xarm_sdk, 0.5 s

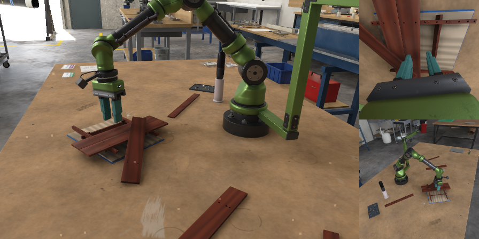R 473 -5 77, -6 6 -100, 69 -72 -8, 38. Camera 472 911 459, -22 -89 -40, -97 23 2
arm.set_servo_cartesian([472.8, -4.6, 77.3, -175.5, 0.1, 43.7])
arm.set_gripper_position(342)

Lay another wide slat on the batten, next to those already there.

arm.set_servo_cartesian([441.9, 61.4, 83.2, -181.8, 4.2, 60.5])
arm.set_gripper_position(511)
